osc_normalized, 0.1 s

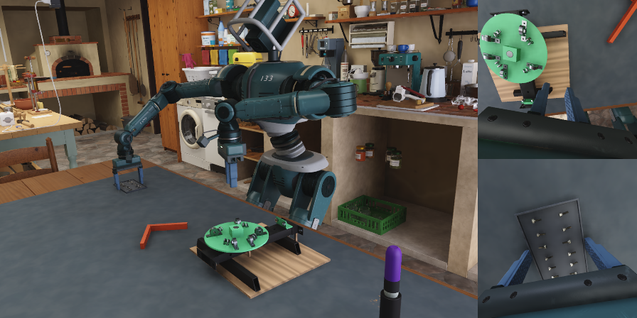R 431 -505 13, -1 1 -100, 100 -3 -1, 96. L 421 217 196, 1 0 -100, -38 -92 0, 29. Base. Camera 1097 1103 584, -60 -75 -28, -77 63 -5

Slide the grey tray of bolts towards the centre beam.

[-0.003, 0.012, 0.013, 0.000, 0.000, 0.000, -0.56, 0.000, 0.000, 0.000, 0.000, 0.000, 0.000, 0.47, 0.000, 0.000, 0.000]
